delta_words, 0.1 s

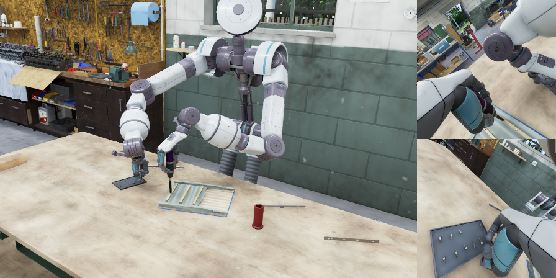R -322 830 1715, 0 100 0, 21 0 98, 2, tips 24 42 133, 27 74 135, 8 55 93. L -163 688 1566, 4 100 1, 72 -4 69, 23, tips 20 -30 152, 33 -73 154, 8 -74 154. Base. Camera 1608, 1 33 94, 100 -3 0

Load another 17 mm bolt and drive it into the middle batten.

R left 11 down 5 away 9 ccw 3 open 1t500499500i500501500m500500500 L up 1 close 15t503463487i497515494m500519490 B500500500
